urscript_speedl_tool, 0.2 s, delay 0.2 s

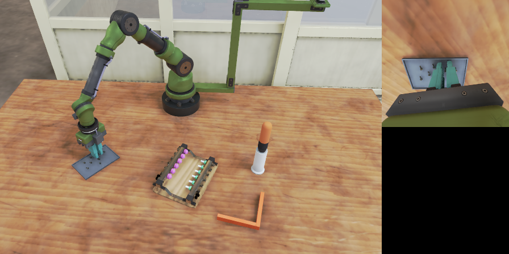R -358 869 805, 0 100 0, 56 0 83, 12. Camera 884, 0 68 74, 100 0 0

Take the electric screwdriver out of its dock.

speedl(in_tool([-0.068, 0.033, -0.129, -0.01, 0.00, -0.12]), a=5)
rq_move(114)
